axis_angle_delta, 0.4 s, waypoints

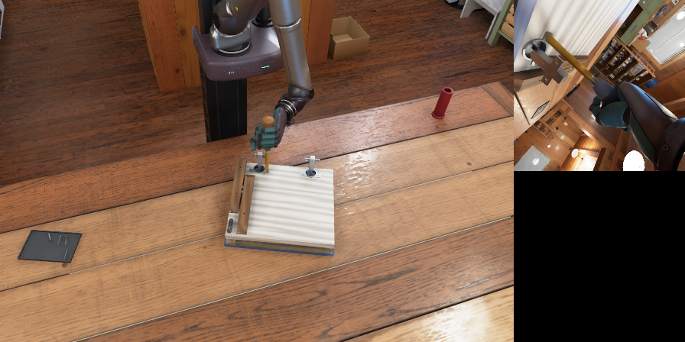R 471 -72 199, 0 -100 -5, 98 1 -21, 0, tips 35 63 103, 20 37 69, 5 35 70, -9 28 69, -21 27 69. Base. Camera 1362 -338 1087, -64 21 -74, 31 95 1

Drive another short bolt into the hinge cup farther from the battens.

position: 0.0 0.1 0.6; rotation: -0.60 0.79 -0.15 0.1; thumb: -0.1 0.2 -0.1; index: 0.1 0.7 -1.3; middle: -0.1 0.8 -1.3; ring: -0.1 1.4 -2.0; little: -0.1 1.3 -2.2
